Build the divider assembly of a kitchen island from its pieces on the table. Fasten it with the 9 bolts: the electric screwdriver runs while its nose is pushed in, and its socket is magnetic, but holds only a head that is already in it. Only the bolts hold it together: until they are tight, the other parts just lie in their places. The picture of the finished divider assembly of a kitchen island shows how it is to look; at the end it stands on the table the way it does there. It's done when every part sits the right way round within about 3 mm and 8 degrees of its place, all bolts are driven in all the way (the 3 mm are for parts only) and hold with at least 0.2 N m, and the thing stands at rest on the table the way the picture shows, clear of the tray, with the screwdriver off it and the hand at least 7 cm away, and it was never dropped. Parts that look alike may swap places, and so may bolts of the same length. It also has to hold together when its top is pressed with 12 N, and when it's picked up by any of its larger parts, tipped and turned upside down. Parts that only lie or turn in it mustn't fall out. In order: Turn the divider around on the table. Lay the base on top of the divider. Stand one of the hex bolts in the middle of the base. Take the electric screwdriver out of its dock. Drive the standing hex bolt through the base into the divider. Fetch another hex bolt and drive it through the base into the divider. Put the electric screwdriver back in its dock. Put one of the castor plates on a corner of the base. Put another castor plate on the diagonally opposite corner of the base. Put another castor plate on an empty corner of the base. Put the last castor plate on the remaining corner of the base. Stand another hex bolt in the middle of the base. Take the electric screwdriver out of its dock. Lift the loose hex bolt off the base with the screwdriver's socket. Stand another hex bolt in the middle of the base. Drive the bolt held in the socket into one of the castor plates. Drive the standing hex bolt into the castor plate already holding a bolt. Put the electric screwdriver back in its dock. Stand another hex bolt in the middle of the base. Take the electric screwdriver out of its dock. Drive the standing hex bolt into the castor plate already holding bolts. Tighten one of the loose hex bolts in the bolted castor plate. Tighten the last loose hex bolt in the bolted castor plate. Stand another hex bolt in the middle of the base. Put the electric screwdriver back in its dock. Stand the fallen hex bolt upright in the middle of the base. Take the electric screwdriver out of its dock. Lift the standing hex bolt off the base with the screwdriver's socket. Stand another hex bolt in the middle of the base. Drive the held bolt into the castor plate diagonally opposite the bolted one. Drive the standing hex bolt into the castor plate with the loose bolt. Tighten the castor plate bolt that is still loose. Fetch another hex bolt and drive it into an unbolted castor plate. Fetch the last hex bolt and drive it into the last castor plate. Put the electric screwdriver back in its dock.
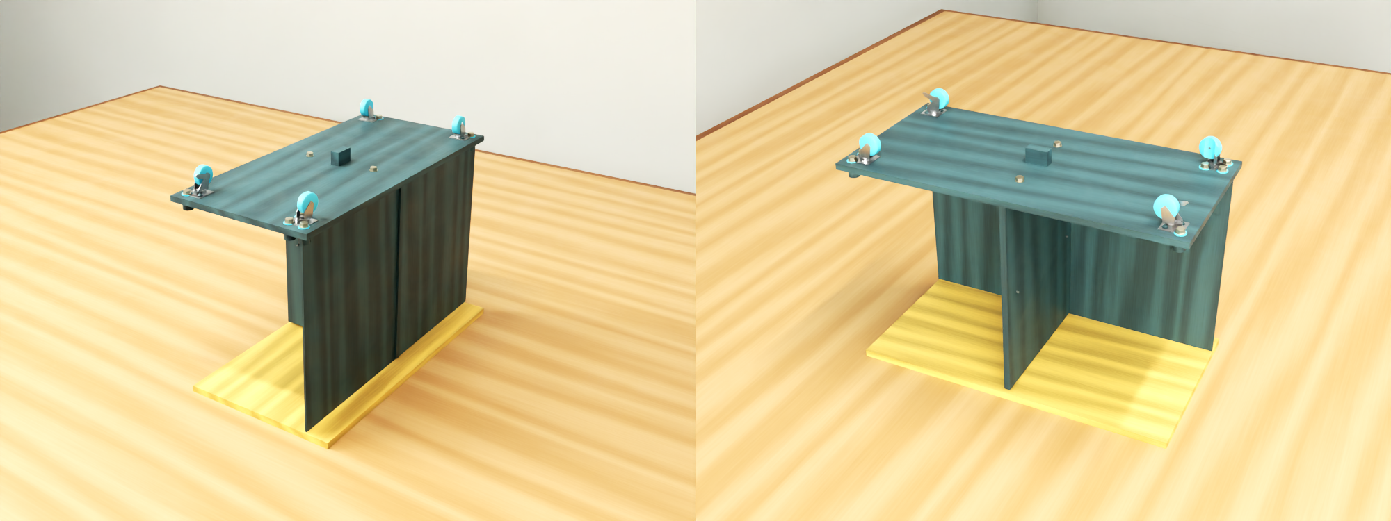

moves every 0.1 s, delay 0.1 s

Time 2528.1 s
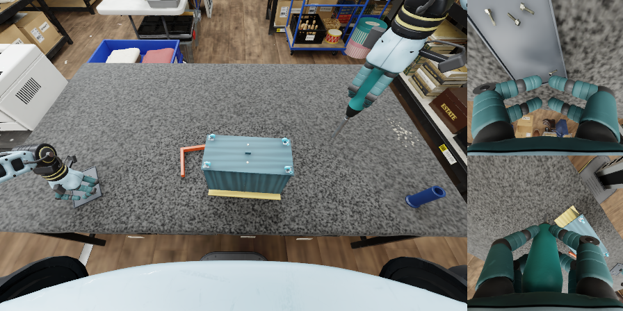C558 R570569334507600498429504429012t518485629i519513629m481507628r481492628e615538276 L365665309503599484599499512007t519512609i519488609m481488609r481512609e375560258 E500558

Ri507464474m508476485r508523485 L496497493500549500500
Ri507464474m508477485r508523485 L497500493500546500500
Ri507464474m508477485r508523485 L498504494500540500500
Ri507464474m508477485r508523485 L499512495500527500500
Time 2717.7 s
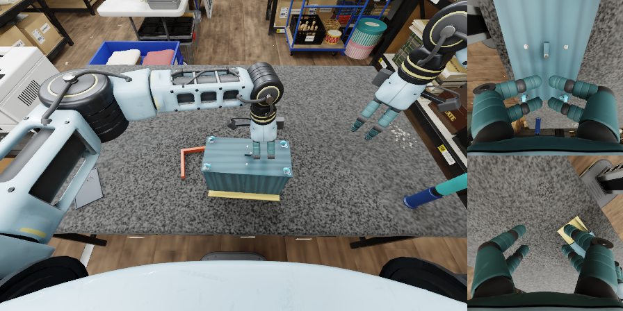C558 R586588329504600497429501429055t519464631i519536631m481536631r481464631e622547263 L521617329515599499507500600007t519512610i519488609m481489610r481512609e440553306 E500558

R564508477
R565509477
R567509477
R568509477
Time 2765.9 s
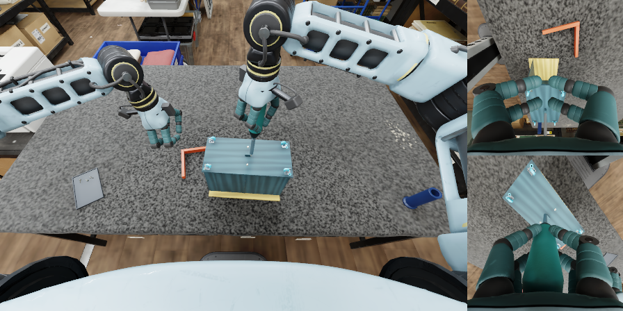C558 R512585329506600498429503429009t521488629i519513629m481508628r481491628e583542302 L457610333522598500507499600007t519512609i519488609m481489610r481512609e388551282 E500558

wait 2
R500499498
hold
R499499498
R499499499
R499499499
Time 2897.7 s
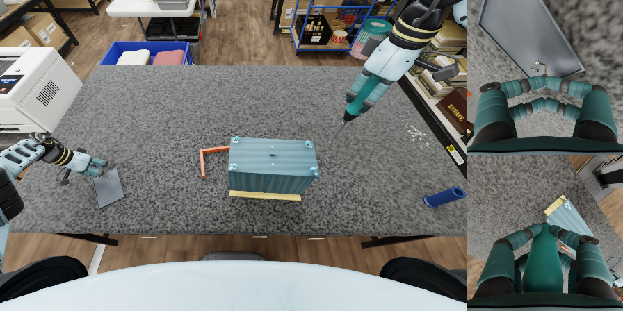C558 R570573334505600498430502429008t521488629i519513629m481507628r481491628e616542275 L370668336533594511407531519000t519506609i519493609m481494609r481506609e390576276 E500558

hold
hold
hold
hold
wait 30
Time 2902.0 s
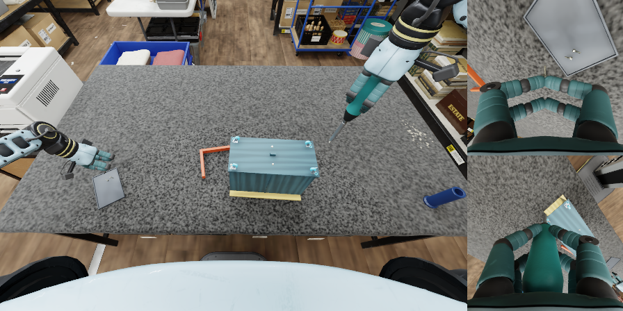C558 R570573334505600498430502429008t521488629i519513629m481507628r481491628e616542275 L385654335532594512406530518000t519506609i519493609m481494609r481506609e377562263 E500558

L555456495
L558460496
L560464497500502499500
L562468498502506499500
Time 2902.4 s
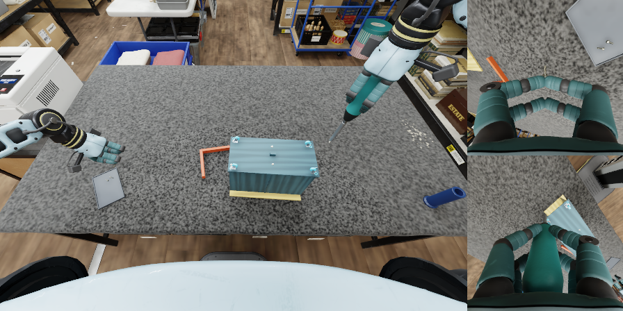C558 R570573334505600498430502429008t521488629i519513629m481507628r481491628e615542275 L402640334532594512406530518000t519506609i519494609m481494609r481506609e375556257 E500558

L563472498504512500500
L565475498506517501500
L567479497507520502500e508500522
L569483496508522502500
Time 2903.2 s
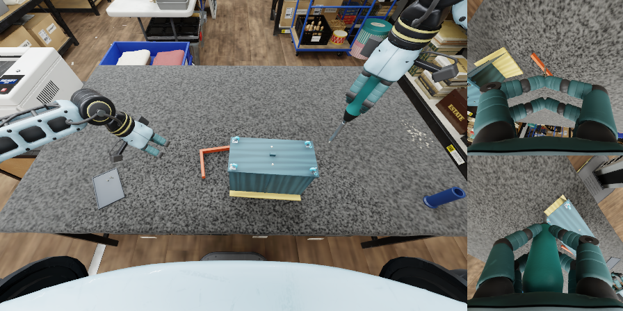C558 R570573334505600498430502429008t521488629i519513629m481507628r481491628e615542275 L444626333534593512418523552000t519506609i519494609m481494609r481506609e378556268 E500558

L571495497509522499500
L571494496508522498500
L571494495509522498500
L570494494508523497500
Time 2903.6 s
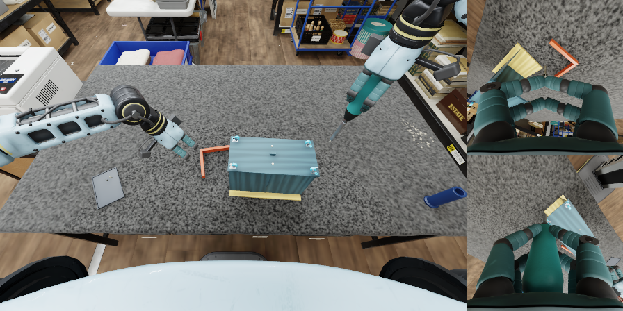C558 R570572334505600498430502429008t521488628i519513629m481507628r481491628e615542275 L467623333537592512433518572000t519506609i519494609m481494609r481506609e386558280 E500558

L570494494508523496500
L570494495508522496500
L571494495508522495500e546505531
L571494495508522495500
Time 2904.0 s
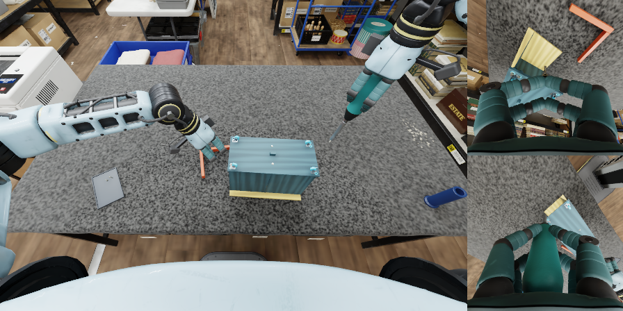C558 R570572334505600498430502429008t521488628i519513629m481507628r481491628e615542275 L490621332542590509454513588000t519506609i519494609m481494609r481506609e398560291 E500558

L570493496508522494500
L569493496507522494500
L569493497507521493500
L566494497507520493500
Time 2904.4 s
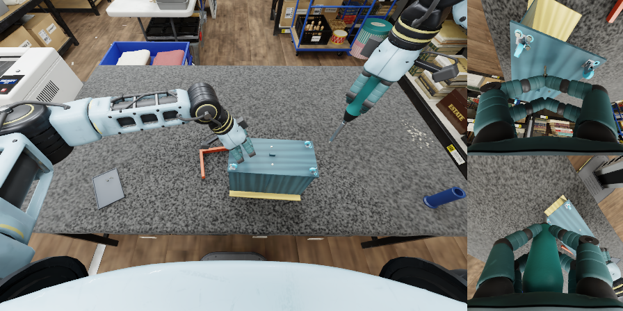C558 R570573333505600498430502429008t521488628i519513629m481507628r481491628e615542275 L512620331549587505477507597000t519506609i519494609m481494609r481506609e414563300 E500558

L561495498506519494500
L552496498505516494500
L540496499504512495500
L527497499502508496500
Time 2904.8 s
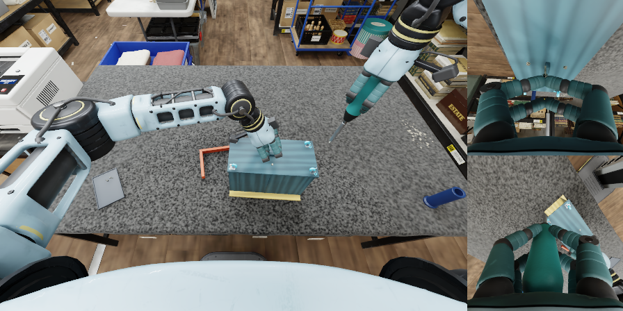C558 R570573333505600498430502429008t521488628i519513629m481507628r481491628e615542275 L533619330554584499499502600000t519506609i519494609m481494609r481506609e430565304 E500558

L514497499
L505498499501502499500
hold
hold
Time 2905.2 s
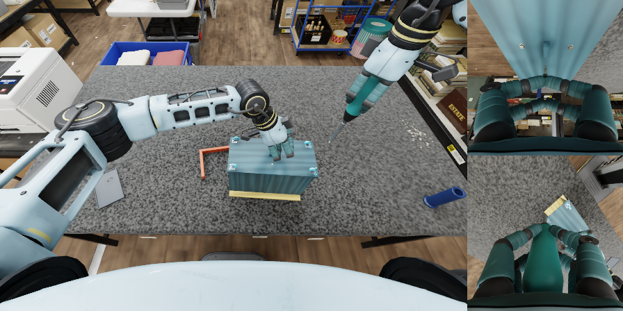C558 R570573333505600498430502429008t521488628i519513629m481507628r481491628e615542275 L540618330557582496506500600000t519506609i519494609m481494609r481506609e436566304 E500558

hold
hold
hold
hold
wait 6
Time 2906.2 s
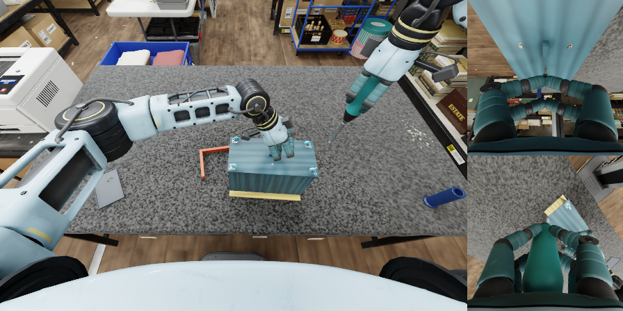C558 R570573333505600498430502429008t521488628i519513629m481507628r481491628e615542275 L540618330557582497506500600000t519506609i519494609m481494609r481506609e437566304 E500558

hold
hold
hold
hold
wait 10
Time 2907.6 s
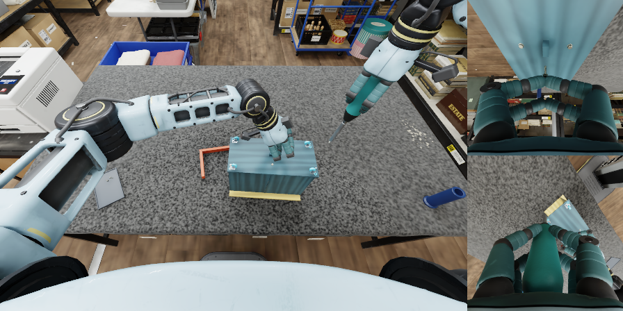C558 R570573333505600498430502429008t521488628i519513629m481507628r481491628e615542275 L540618330557582497506500600000t519506609i519494609m481494609r481506609e437566304 E500558

hold
hold
hold
hold
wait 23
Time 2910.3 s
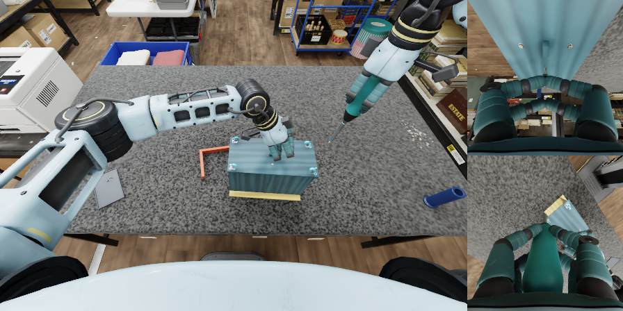C558 R570573333505600498430502429008t521488628i519513629m481507628r481491628e615542275 L540618330557582497506500600000t519506609i519494609m481494609r481506609e437566304 E500558

hold
hold
hold
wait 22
L501501499500500493500
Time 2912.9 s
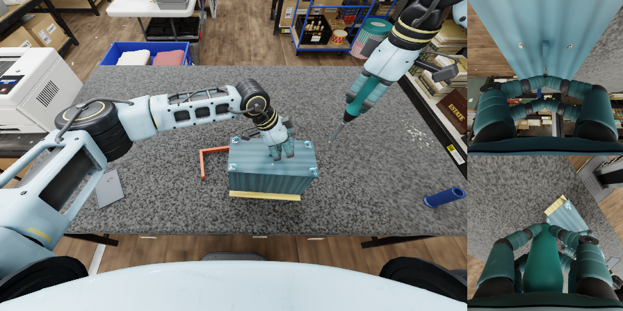C558 R570573333505600498430502429008t521488628i519513629m481507628r481491628e615542275 L540618330557582497506500600000t519506609i519494609m481494609r481506609e437566304 E500558

L503504498499500483500
L504507498498500475500
L503509498498500471500
L499508500499499475500
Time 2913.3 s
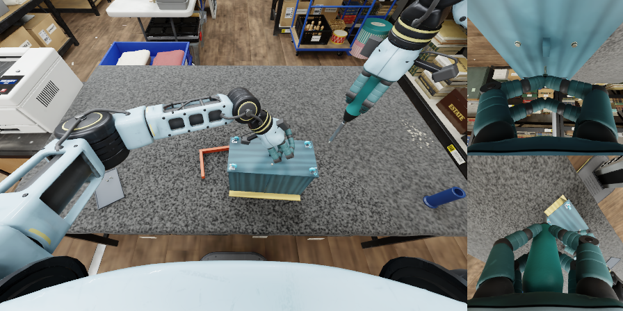C558 R570573333504600498430502429008t521488628i519513629m481507628r481491628e615542275 L542619330570571495507500600000t519506609i519494609m481494609r481506609e433571302 E500558

L494507500
L492504500
L492500499501499498500
L493498499501500505500
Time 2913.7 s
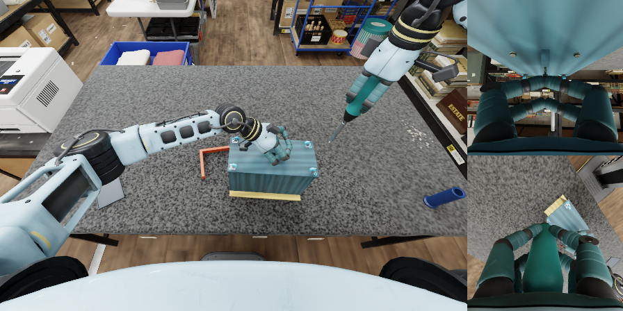C558 R570573333505600498430502429008t521488628i519513629m481507628r481491628e615542275 L542620330581558495506500600000t519506609i519494609m481494609r481506609e428580298 E500558

L495497499501500513500
L496498499501500516500
L497499499501500516500
L497500499501500512500
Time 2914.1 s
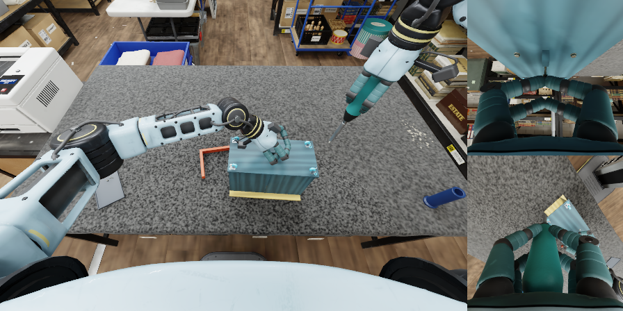C558 R570573333505600498430502429008t521488628i519513629m481507628r481491628e615542275 L540620330574567496506499600000t519506609i519494609m481494609r481506609e428576300 E500558

L496500499
hold
hold
hold
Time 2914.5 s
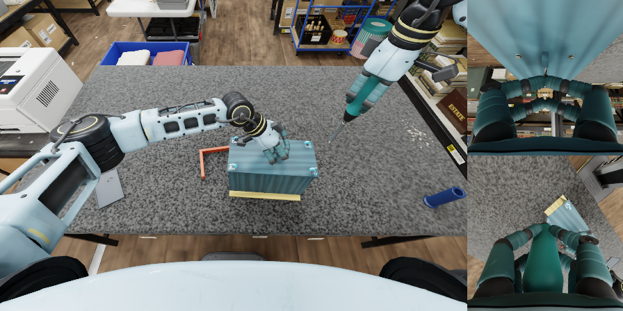C558 R570573333505600498430502429008t521488628i519513629m481507628r481491628e615542275 L539621330568573497506499600000t519506609i519494609m481494609r481506609e430572301 E500558

L500500499
hold
hold
hold
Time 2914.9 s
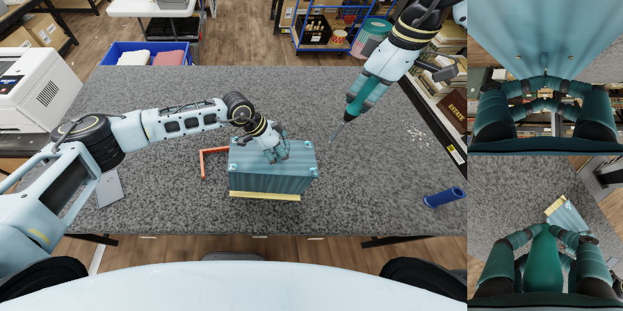C558 R570573333505600498430502429008t521488628i519513629m481507628r481491628e615542275 L539621330568573497506499600000t519506609i519494609m481494609r481506609e430572301 E500558

hold
hold
hold
hold
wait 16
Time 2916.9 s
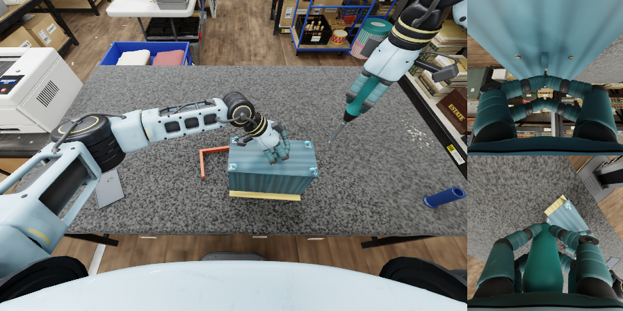C558 R570573333505600498430502429008t521488628i519513629m481507628r481491628e615542275 L540621330568573497506499600000t519506609i519494609m481494609r481506609e431572301 E500558

hold
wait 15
L498500498
L498501498
L498502498
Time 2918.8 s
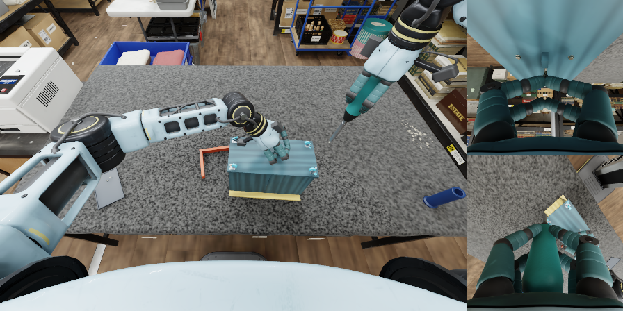C558 R570573333505600498430502429008t521488628i519513629m481507628r481491628e615542275 L539621330568573497506499600000t519506609i519494609m481494609r481506609e430572301 E500558

L498503498
hold
L499502499
L499502499
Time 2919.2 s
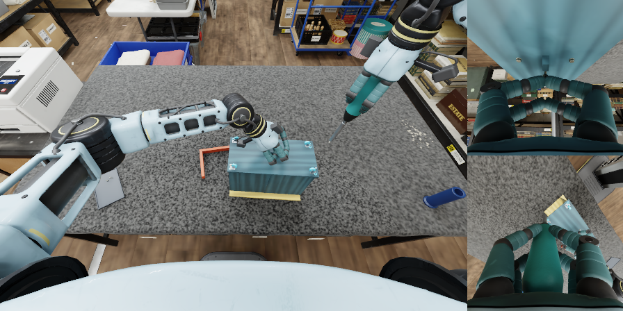C558 R570573333505600498430502429008t521488628i519513629m481507628r481491628e615542275 L539622330568573497506499600000t519506609i519494609m481494609r481506609e430573301 E500558

L499502499
L499502498
L499502498
hold
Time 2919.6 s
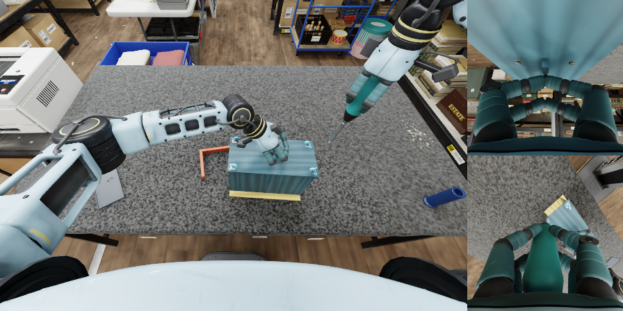C558 R570573333505600498430502429008t521488628i519513629m481507628r481491628e615542275 L539623330568573496506499600000t519506609i519494609m481494609r481506609e430573301 E500558

hold
hold
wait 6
L499499499
L499498499
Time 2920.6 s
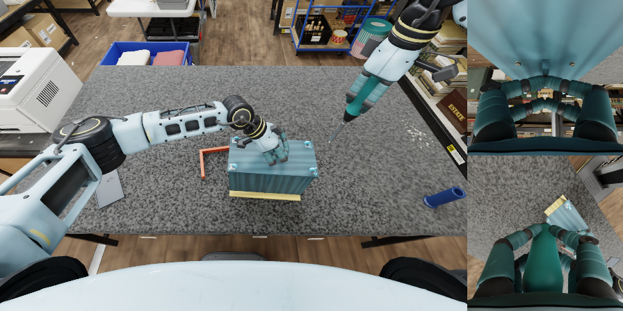C558 R570573333505600498430502429008t521488628i519513629m481507628r481491628e615542275 L539623330568574497506499600000t519506609i519494609m481494609r481506609e431573301 E500558

hold
hold
hold
hold
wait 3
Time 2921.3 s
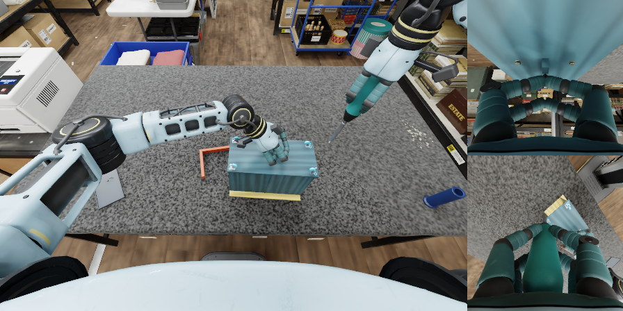C558 R570573333505600498430502429008t521488628i519513629m481507628r481491628e615542275 L539623330568573497506499600000t519506609i519494609m481494609r481506609e431573301 E500558

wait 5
L498499498
hold
hold
hold
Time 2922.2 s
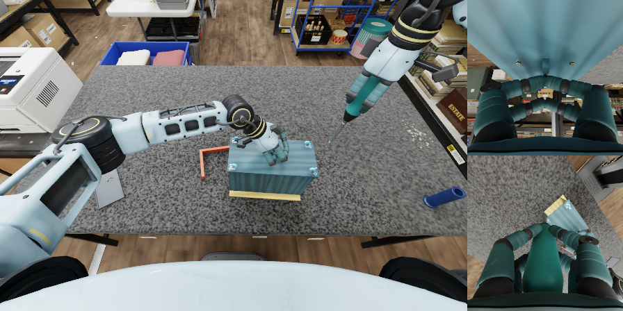C558 R570573333505600498430502429008t521488628i519513629m481507628r481491628e615542275 L539623330568573497506499600000t519506609i519494609m481494609r481506609e430573301 E500558

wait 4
Li500506496
Lt500498499i500503498m500502498r500498498
Lt500501500i500499500m500498500r500502500
Lt500504500i500496500m500496500r500504500
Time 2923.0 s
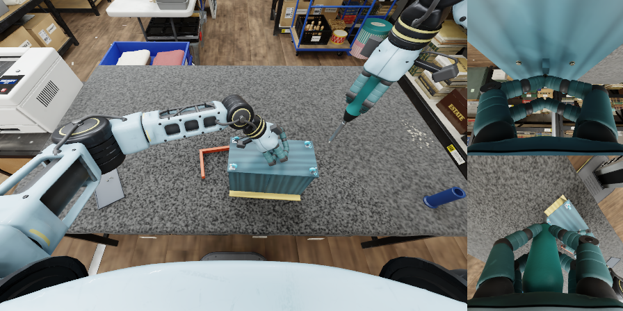C558 R570573333505600498430502429008t521488628i519513629m481507628r481491628e615542275 L539623330568573497506499600000t519506609i519494609m481494609r481506609e430573301 E500558

Lt500504500
hold
hold
hold
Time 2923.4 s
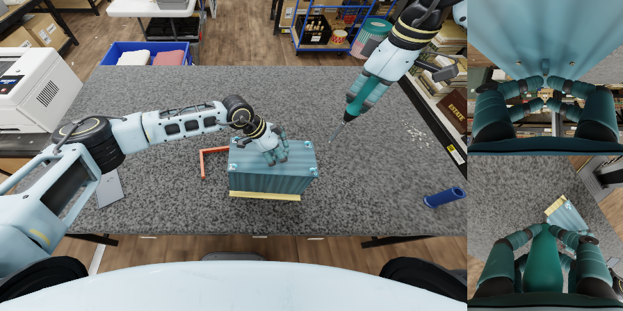C558 R570573333505600498430502429008t521488628i519513629m481507628r481491628e615542275 L539623330568573497506499600004t519510609i519490609m481490609r481510609e430573301 E500558

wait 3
L498498499
L496495499
L494489499
L493483499m500499500r500501500
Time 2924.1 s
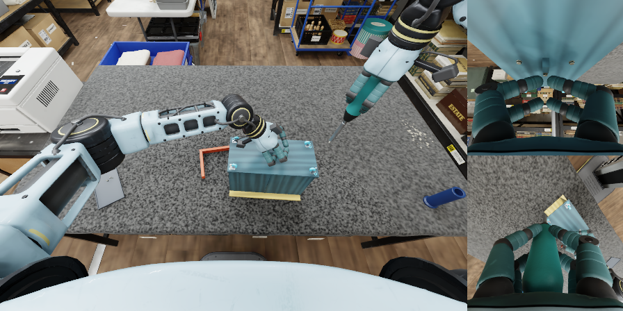C558 R570573333505600498430502429008t521488628i519513629m481507628r481491628e615542275 L539622330568573497506499600004t519510609i519490609m481490609r481510609e430573301 E500558

L496482499500500504500
L501485499500500510500t500501500i500499500
L505490499501500517500
L508495499502500521500m500499500r500501500
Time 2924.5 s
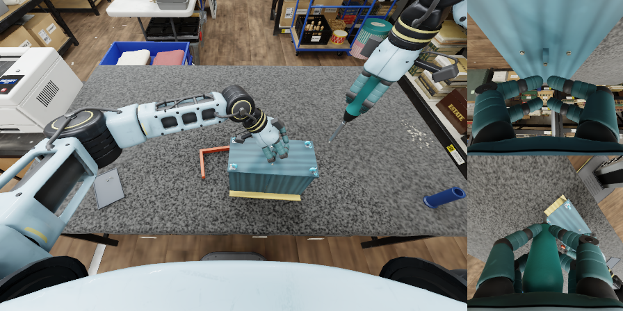C558 R570573333505600498430502429008t521488628i519513629m481507628r481491628e615542275 L538618330563577497506500600005t519510609i519490609m481489609r481510609e430569302 E500558

L508497498502500523500t500501500
L508498498502500524500i500499500m500499500r500501500
L507498498502500524500
L508499498502500524500t500501500m500499500r500501500
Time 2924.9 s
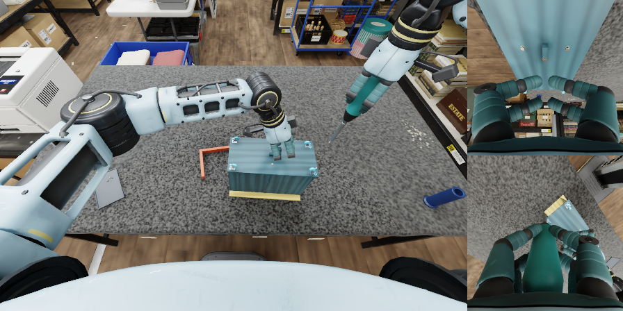C558 R570573333505600498430502429008t521488628i519513629m481507628r481491628e615542275 L539618330542591498507500600006t519511609i519489609m481489609r481511609e441562305 E500558

L508499497502500523500
L507498497502500520500
L504497497502500514500
hold
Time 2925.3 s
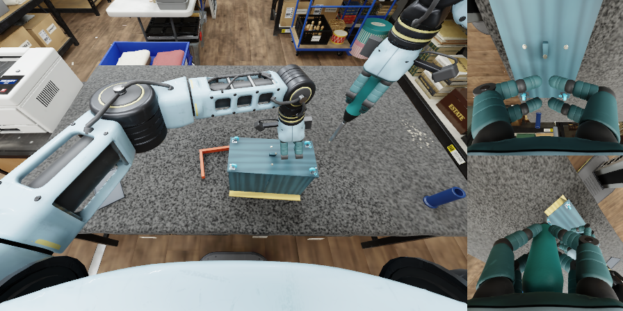C558 R570573333505600498430502429008t521488628i519513629m481507628r481491628e615542275 L541618330520598499507500600008t519512609i519488609m481488609r481512609e457556304 E500558

hold
hold
L499500499
hold
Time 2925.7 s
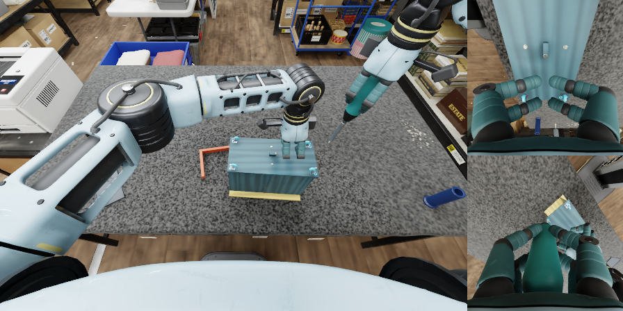C558 R570573333505600498430502429008t521488628i519513629m481507628r481491628e615542275 L541618330515599500507499600008t519512609i519488609m481488609r481512609e461554302 E500558

hold
hold
hold
hold
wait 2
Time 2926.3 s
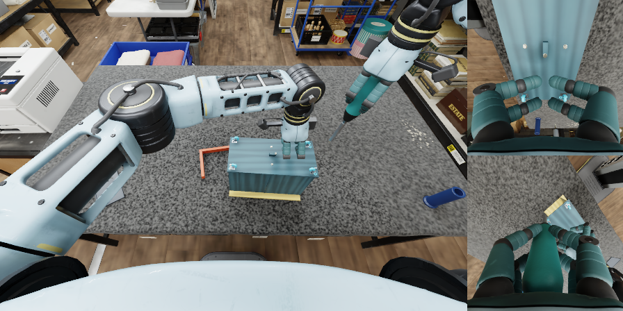C558 R570573333505600498430502429008t521488628i519513629m481507628r481491628e615542275 L541618330515599500507499600008t519512609i519488609m481488609r481512609e461554302 E500558

hold
hold
hold
hold
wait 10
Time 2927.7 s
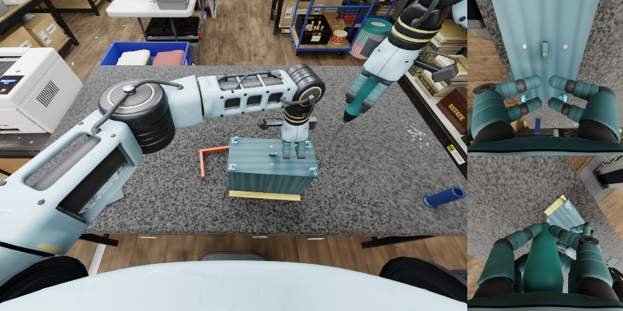C558 R570573333505600498430502429008t521488628i519513629m481507628r481491628e615542275 L541618330515599500507499600008t519512609i519488609m481488609r481512609e461554302 E500558

hold
hold
hold
hold
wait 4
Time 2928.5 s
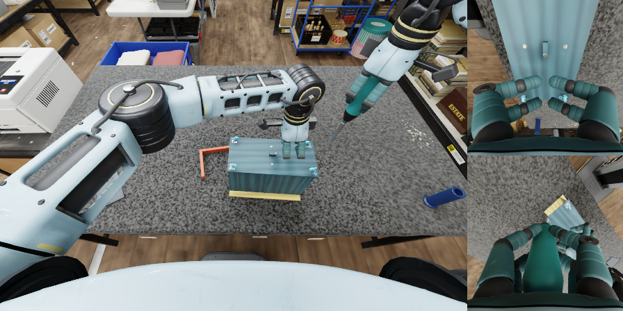C558 R570573333505600498430502429008t521488628i519513629m481507628r481491628e615542275 L541618330515599500507499600008t519512609i519488609m481488609r481512609e461554302 E500558

hold
hold
hold
hold
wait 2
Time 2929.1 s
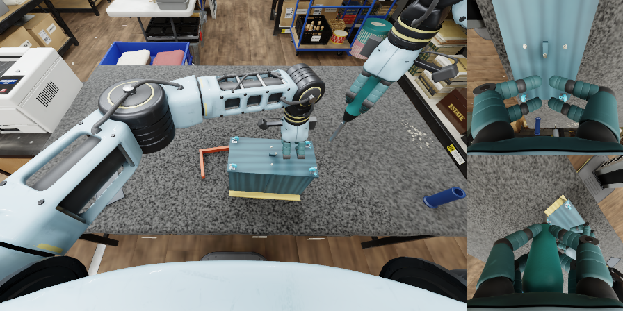C558 R570573333505600498430502429008t521488628i519513629m481507628r481491628e615542275 L541618330515599500507499600008t519512609i519488609m481488609r481512609e461554302 E500558

hold
hold
hold
hold
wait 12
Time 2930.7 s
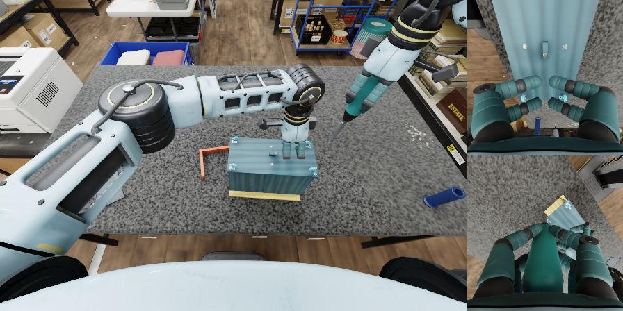C558 R570573333505600498430502429008t521488628i519513629m481507628r481491628e615542275 L541618330515599500507499600008t519512609i519488609m481488609r481512609e461554302 E500558

hold
hold
hold
hold
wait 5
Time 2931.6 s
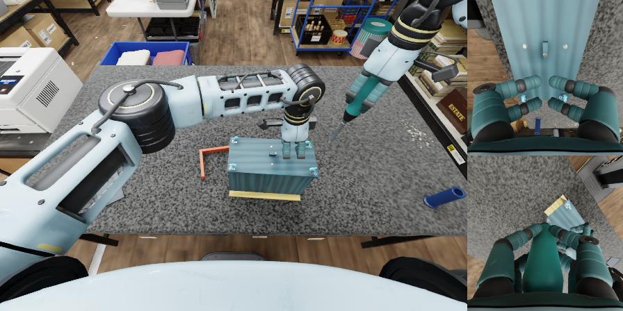C558 R570573333505600498430502429008t521488628i519513629m481507628r481491628e615542275 L541618330515599500507499600008t519512609i519488609m481488609r481512609e461554302 E500558

hold
hold
hold
hold
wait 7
